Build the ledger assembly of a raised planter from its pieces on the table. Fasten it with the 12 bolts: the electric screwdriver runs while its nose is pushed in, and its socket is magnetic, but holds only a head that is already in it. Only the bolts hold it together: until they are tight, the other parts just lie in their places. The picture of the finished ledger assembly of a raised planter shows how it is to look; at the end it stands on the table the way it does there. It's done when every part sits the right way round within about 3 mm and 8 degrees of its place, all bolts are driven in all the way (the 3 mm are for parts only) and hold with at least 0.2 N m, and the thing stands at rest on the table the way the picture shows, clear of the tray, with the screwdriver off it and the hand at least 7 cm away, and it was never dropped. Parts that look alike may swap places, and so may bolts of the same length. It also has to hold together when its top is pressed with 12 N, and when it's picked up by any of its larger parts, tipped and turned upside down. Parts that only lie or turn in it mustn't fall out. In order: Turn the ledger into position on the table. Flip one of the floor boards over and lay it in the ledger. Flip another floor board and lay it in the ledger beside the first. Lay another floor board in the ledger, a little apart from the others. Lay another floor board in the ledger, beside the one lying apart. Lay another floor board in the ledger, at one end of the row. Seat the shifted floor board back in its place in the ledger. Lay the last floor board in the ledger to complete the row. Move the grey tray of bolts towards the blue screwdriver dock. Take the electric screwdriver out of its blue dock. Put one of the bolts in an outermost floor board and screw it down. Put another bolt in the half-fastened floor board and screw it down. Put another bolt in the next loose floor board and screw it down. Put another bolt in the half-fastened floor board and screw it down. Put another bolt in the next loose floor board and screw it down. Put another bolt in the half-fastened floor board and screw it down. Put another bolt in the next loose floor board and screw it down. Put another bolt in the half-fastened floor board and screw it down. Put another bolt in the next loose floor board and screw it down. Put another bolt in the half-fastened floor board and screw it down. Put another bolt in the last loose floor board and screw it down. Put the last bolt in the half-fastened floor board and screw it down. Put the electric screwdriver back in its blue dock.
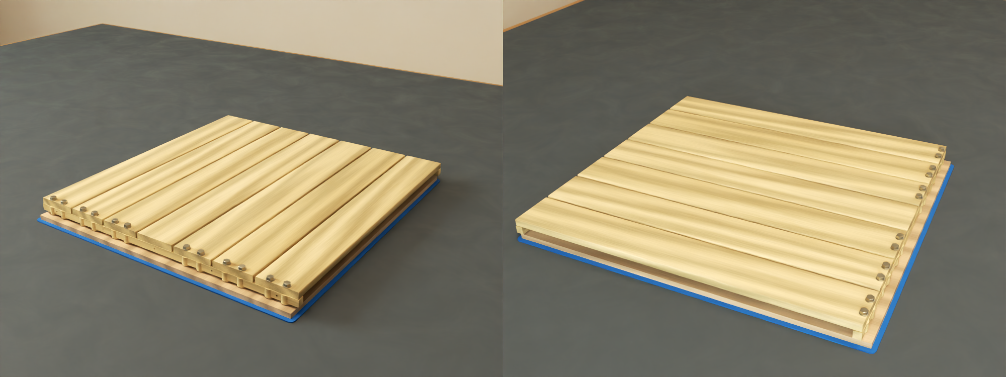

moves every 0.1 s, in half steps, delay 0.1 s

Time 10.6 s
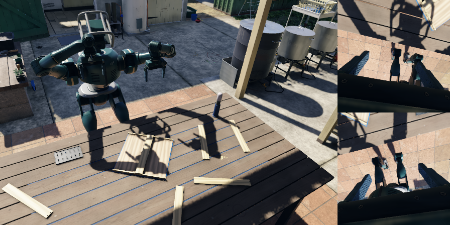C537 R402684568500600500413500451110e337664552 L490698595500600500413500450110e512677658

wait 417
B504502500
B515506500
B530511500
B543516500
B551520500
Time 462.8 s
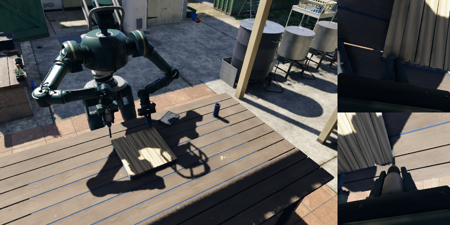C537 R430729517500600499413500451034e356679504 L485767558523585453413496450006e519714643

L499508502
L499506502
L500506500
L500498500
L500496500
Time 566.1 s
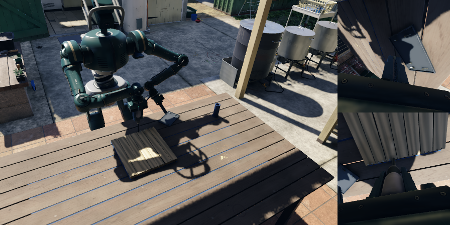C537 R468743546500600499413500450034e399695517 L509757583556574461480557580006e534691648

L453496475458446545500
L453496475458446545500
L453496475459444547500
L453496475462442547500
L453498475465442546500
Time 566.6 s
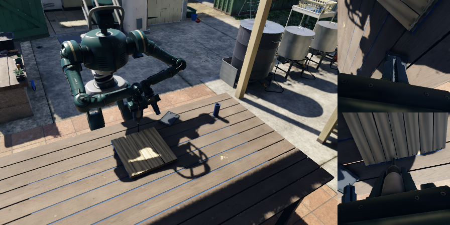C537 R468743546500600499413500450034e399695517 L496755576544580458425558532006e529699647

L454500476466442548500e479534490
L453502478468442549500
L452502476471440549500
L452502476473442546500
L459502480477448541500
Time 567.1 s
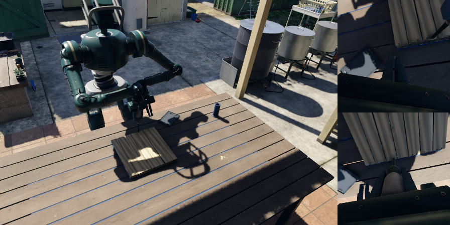C537 R468743546500600499413500450034e399695517 L485755571532584456406525479006e524707645

L466504484481458534500
L478504489487470524500
L487502491493482515500e491508495
hold
hold
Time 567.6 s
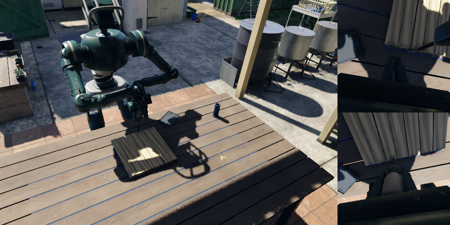C537 R468743546500600499413500450034e399695517 L478756568526585454413500450006e518714645

hold
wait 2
R498502499
R497492497
R487482491 L494500492
R473472482 L485500484
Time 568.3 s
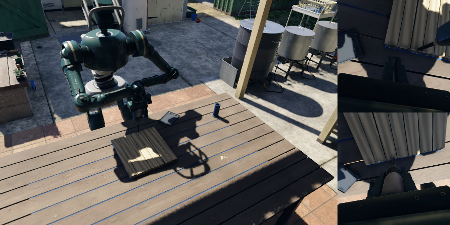C537 R468742546502600500413501450034e398695516 L478756567526585454413500451006e518715644

R455460469 L471502469
R445458463 L459504456
R434464454 L448508441502498501500
R424472447 L438512431
R421478445 L434516427500500500500e442526418
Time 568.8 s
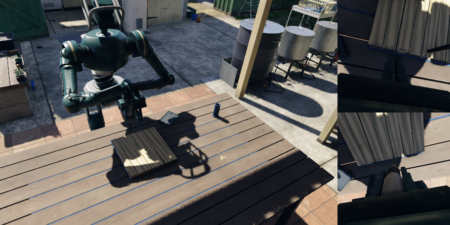C537 R452733536501600499413500450034e383691509 L467758555526585455413500450006e508722630

R422482446 L437520429
R422482446e408476484 L444522436
R420484446 L454522447
R421488445 L466516463
R421494445 L478512476
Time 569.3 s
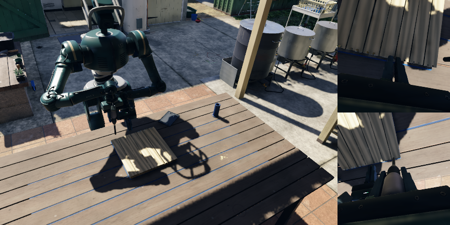C537 R432729521501600499413500450034e358686506 L454763540526585455413500450006e495726615

R422496443 L488506487
R424498447
R433502452
R442504460
R460502470
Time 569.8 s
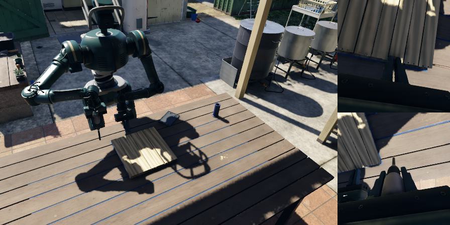C537 R413729508501600499413500450034e338681510 L452763538526585454413500450006e493726613

R472500481
R487500491
R495498496
hold
hold
hold
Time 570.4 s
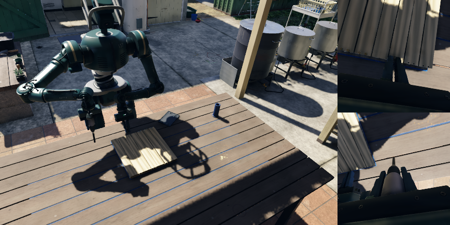C537 R410729506500600499413500450034e334679511 L452764538526585454413500450006e493726613

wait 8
L499504502499500502500
L497510503498500506500
L498512506496500507500
L499512504496500507500
hold
hold
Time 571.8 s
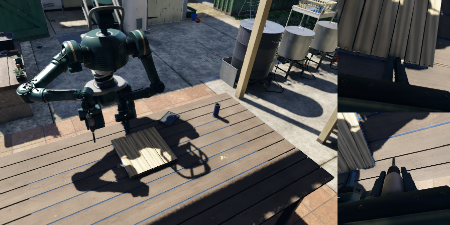C537 R410729506500600499413500450034e334679511 L452766539522585453413495450006e494727616

hold
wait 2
L500502500
L499504502
L499506502
L499508502
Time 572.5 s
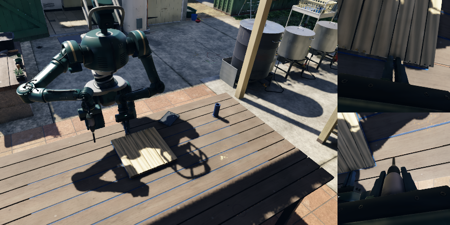C537 R410729506500600499413500450034e334679511 L452767539522585452413494450006e494727617

L500508500
L500508500
L502506501
L500504503
L499504502
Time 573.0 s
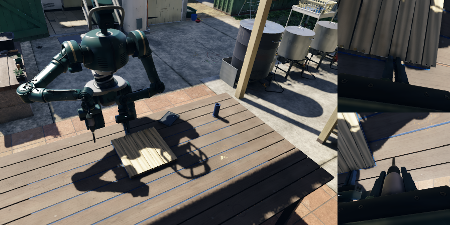C537 R410729506500600499413500450034e334679511 L452768539522585452413494450006e494727617

L500500500
hold
hold
hold
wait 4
R502498501 L499500502500500500514
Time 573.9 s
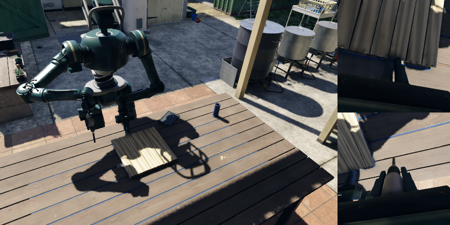C537 R410729506500600499413500450034e334679511 L452768539522585452413494450006e494727617

R508498507 L499500502500500500505
R519496514
R537496527 L500498500
R552498537 L502494501
R569500549 L498486506
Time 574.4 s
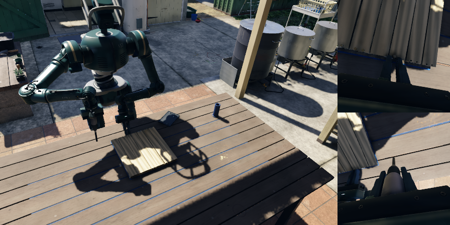C537 R415729509500600499413500450034e341682509 L452768539522585452413494450011e494727617

R582502555 L496478510
R585506558 L496468520501504496500
R585512561 L500460527502508491500
R582518561 L514458539507520482500
R582522561e594520508 L532464546512532474505
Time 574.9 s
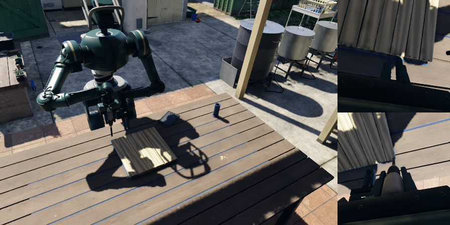C537 R434730522500600499413499450034e361688506 L451762543523585452412497453011e495727618

R575522554 L552476553518544460500
R567518545 L569484558524554452503e576452507
R548514534 L578492560529560448500
R531510522 L581498560532562448500
R515506513 L582502558535562448500
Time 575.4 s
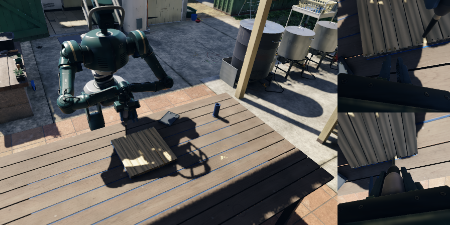C537 R453736536500600499413500450034e383693510 L467755558535582455408539500014e515714621

L582504558536560449503e563438523
L581506560538558451500
R498498499 L582508561540558450503
L579512561543556450500e543442527
L579512558545556451500
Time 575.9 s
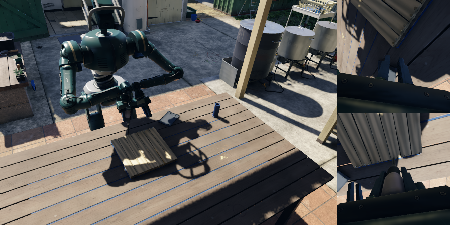C537 R454737537501600499413500450034e384693510 L488757574548578460449563559018e529698628

L579514558548554451500
L578518560551552454500
L581522560553552454500e520464538
L581522560554552457504e513478561
L572522555550546461500e504492572
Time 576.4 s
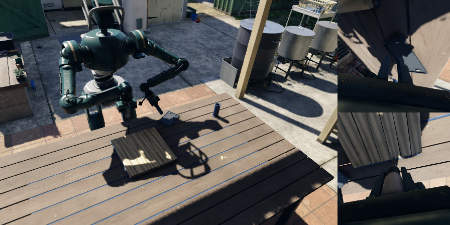C537 R454737537501600499413500450034e384693510 L509762589562571465510536593018e535688639

L560520547543538466500e499498560
L545516534534528474497e497500543
L528512522523518483500
L514504512512508492500
hold
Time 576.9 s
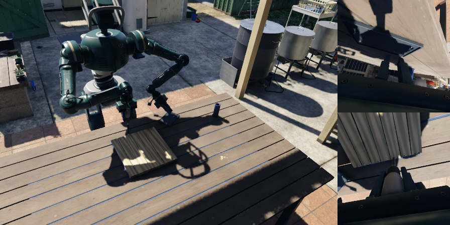C537 R454737537500600499413500450034e384693510 L521766598569565469539503592019e535688649

L500500500500500500500
hold
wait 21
R500500500 L501502498
R499504502 L505504497
R499508504 L511506494500500500496
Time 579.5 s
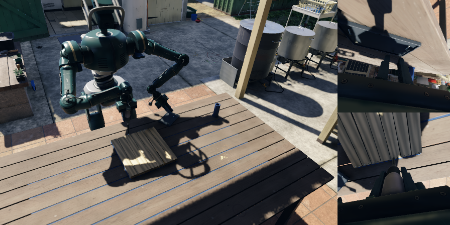C537 R454737537501600499413500450034e383694510 L522766598569565469540500592019e535687649

R498512506 L518510489
R499510504 L522516487500500500496
R499508502 L520518489
L515514492
L508510494
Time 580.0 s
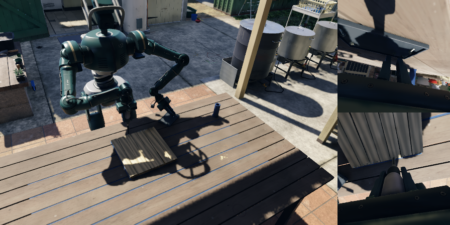C537 R453740537500600499413500450034e383695511 L526770596569565469540500592014e535687648

L504506498
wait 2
L500500500
R500500500
hold
R499504502
R499508502
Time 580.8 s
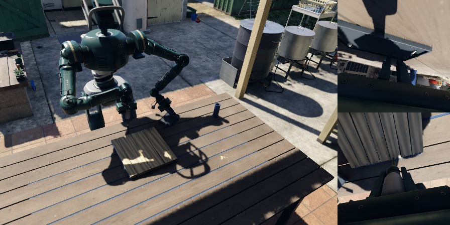C537 R453740537501600499413500450034e383695511 L527771595569565469540500592014e535688648

R499512502
R499510502
R500508500
hold
R500506500
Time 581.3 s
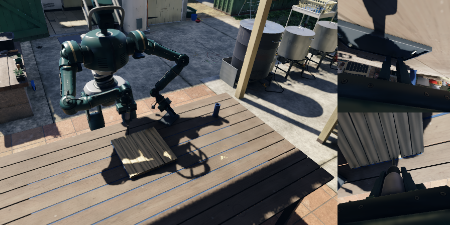C537 R453741538501600499413500450034e383696511 L527771595569565469540501592014e535688648

hold
Re496514507
R500508500 L500502500
R500510500 L501504498
L500506497
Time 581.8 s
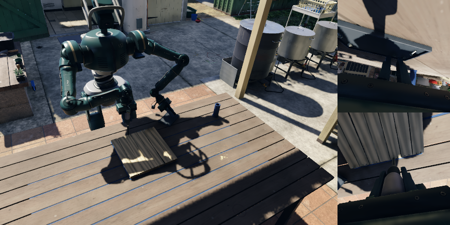C537 R453741538500600499413500450034e383697512 L527771595569565469540501592014e535688647

L500506497
L500506500
R500508500 L500504500
R500510500 L500500500
hold
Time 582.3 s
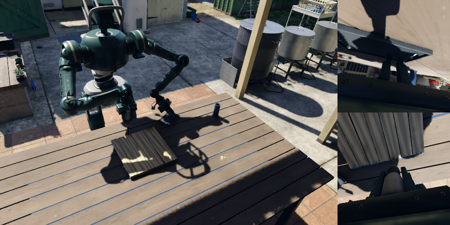C537 R453742538500600499413500450034e383697512 L527772595570565469540501592014e535688647

hold
hold
hold
hold
hold
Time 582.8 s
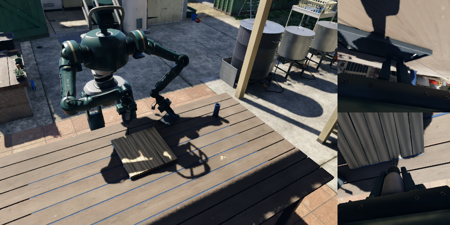C537 R453742538500600499413500450034e383697512 L527772595569565469540500592014e535688647

hold
R500508500
R500510500 L500500500500500500486
hold
hold
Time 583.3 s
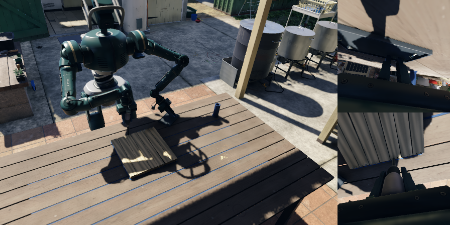C537 R453742538500600499413500450034e383698512 L527772595570565469540501592008e535688647

hold
hold
R500510500
hold
hold
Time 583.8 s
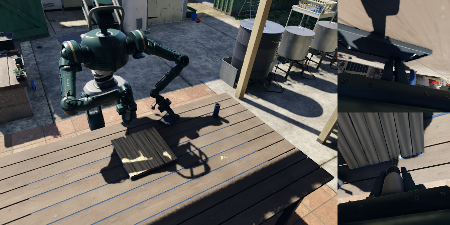C537 R453743538500600499413500450034e383698512 L527772595570565469540501592006e535688647

L501498498
L501494498
L500486497
R500510500 L498474499
L497464497496496502500
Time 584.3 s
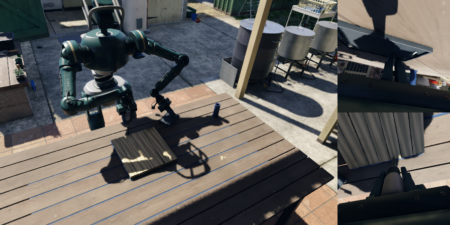C537 R453743538500600499413500450034e383698512 L527770595569565469540501591006e535687648

L490458494489490506500
L478458483478482516500
L464462474469474523500
L452472466461464530500
R498510499 L443480461453456536500
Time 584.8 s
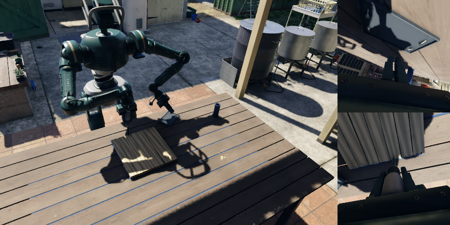C537 R453743538500600499413500450034e383698512 L522760592566567468528517594006e536685650

L438486459450452539500
L436488458449450540500e490532472
R500508500 L438492459452450543500
L438492459453448544500
R500510500 L436494461456446544500
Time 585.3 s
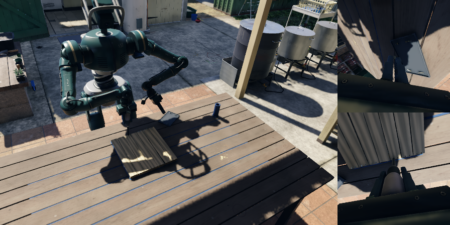C537 R453743538501600499413500450034e382698512 L507756581556574463476557578006e533692644

L439496460458446543500
L439498460459446544500
L438500462461444545500e470546477
L436500461464442548500
L436502458466442548500
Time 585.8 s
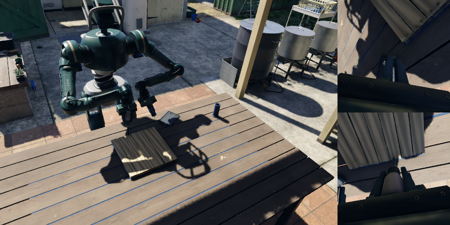C537 R453743538500600499413500450034e382698512 L488755570543580459420555523006e524707637

L436504458468442546500
L438508459469442548500
L442508463473444546500
L450508470479452540500e455538490
L460506476484462531500
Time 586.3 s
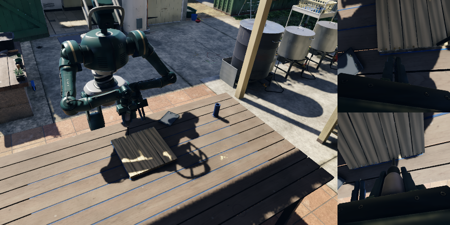C537 R453743538500600499413500450034e383698512 L474756561531584456406519471006e513719634

L473506482487474521500
L485504490494486513500
L494500495498494506500
hold
hold
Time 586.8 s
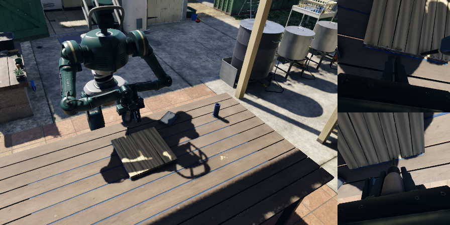C537 R453743538500600499413500450034e383698512 L467757557525585455413500451006e507723633

hold
R500508500
R497500500
R493488496 L500502497
R481476486 L492502491
R464462474 L485502481
R448454460 L471504469
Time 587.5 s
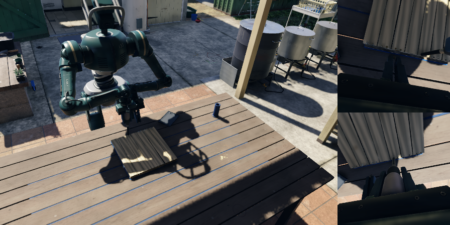C537 R452741537501600499413501450034e380697512 L467757556526585455413500450006e506724632

R434458451 L460508457
R425468443 L449514443
R418474439 L444518436e449510437
R415478439 L448520441
R416482441 L457518455
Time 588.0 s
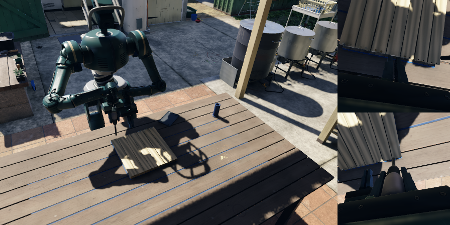C537 R432731522501600499413500450034e356689507 L455761542526585455413500450006e493727617

R415488439 L469516468
R418494439 L480510480
R425496446 L492506491
R439498455 L497502497498500499500
R455500469 L500500500
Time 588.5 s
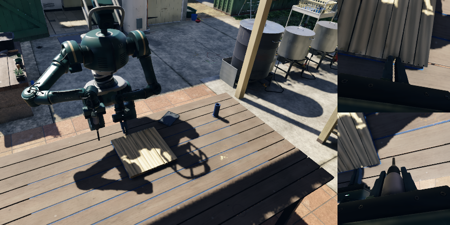C537 R411729507501600499413500450034e334682511 L449764536526585455413500450006e488728613

R470500479
hold
R497498497
hold
hold
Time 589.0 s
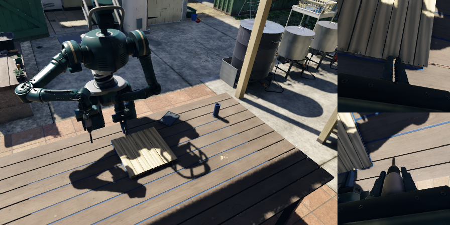C537 R406729504500600499413500450034e331681513 L449764536526585454413500450006e488728613

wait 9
L499506502499500502500
L499510502499500504500
L499512504499500504500
L499510504499500504500
L497508503
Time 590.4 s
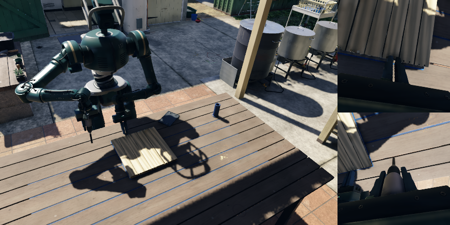C537 R406729504500600499413500450034e331681513 L449766537524585454413498450006e488728614

hold
hold
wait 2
L500502500
L500504500
L500506500
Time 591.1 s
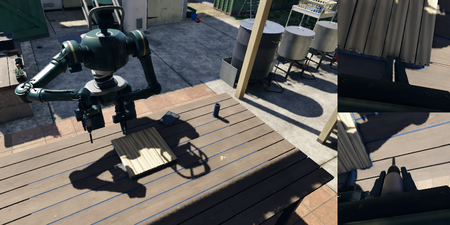C537 R406729504500600499413500450034e331681513 L449767537524585453413497450006e488729615

L499506502
L500506500
L500506500
L500506500
L500506500
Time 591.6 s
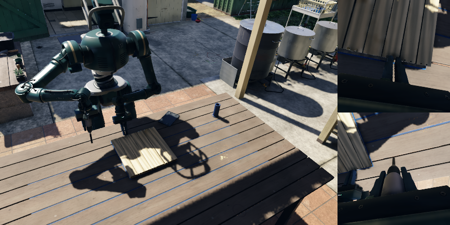C537 R406729504500600499413500450034e331681513 L449768537524585453413497451006e488729616

hold
L500502500
L500500500
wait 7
L500500500500500500514
L500500500500500500505
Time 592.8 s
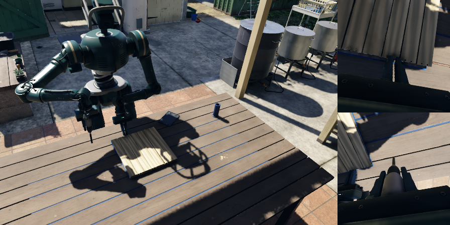C537 R406729504500600499413500450034e331681513 L449769537524585453413497451006e488729616

hold
L502500501
R502498501 L500496503
R510498506 L498490506
R522496517 L495482509
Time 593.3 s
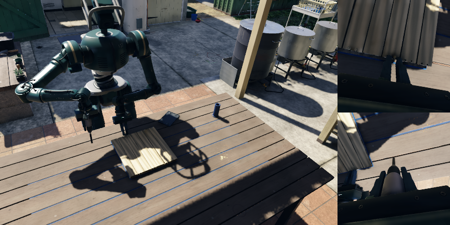C537 R406729504500600499413500450034e331681513 L449768537524585453413497450011e488729616

R542496531 L495470515
R558496543 L499460523502500504500
R572500552 L511460530508498512500
R581504557 L529468536514496520505
R585510561 L551480539522492530500
